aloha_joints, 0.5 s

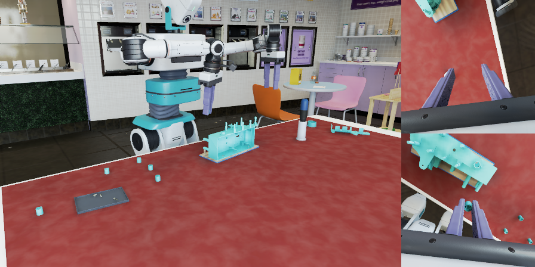R joints 95 36 -91 106 -78 94 54, 396 -128 193, -14 0 -99, 28 -96 -4, 16. L joints 100 56 -85 104 -82 101 -63, 449 280 258, 2 0 -100, -93 37 -2, 60. Torso joints 356. Base. Camera 1193 -997 462, -66 69 -30, 72 69 -1
[1.741, 0.978, -1.484, 1.810, -1.438, 1.759, -1.098, 0.47, 1.655, 0.620, -1.584, 1.849, -1.363, 1.633, 0.945, 0.12, 0.356, 0.000, 0.000, 0.000]

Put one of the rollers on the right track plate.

[1.740, 0.979, -1.485, 1.810, -1.438, 1.758, -1.098, 0.47, 1.607, 0.262, -1.607, 1.421, -1.346, 1.617, 1.137, 0.00, 0.356, 0.000, 0.000, 0.000]
